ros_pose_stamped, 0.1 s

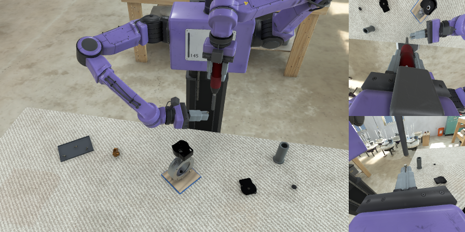R 390 -1 248, -26 95 -18, 96 27 0, 3. L 388 29 442, 0 -1 -100, -17 -98 1, 35. Camera 1136 -5 1008, -69 -10 -72, -12 99 -3
right_pose: {position: {x: 0.3903, y: -0.0008, z: 0.2480}, orientation: {x: -0.466, y: -0.611, z: -0.387, w: 0.510}}
right_gripper: {position: 0.0025}
left_pose: {position: {x: 0.3883, y: 0.0291, z: 0.4419}, orientation: {x: 0.996, y: -0.088, z: 0.000, w: 0.003}}
left_gripper: {position: 0.0352}

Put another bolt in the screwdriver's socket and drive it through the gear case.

right_pose: {position: {x: 0.3851, y: 0.0172, z: 0.2498}, orientation: {x: -0.465, y: -0.610, z: -0.390, w: 0.510}}
right_gripper: {position: 0.0000}
left_pose: {position: {x: 0.3879, y: 0.0290, z: 0.4431}, orientation: {x: 0.996, y: -0.088, z: 0.001, w: 0.003}}
left_gripper: {position: 0.0003}
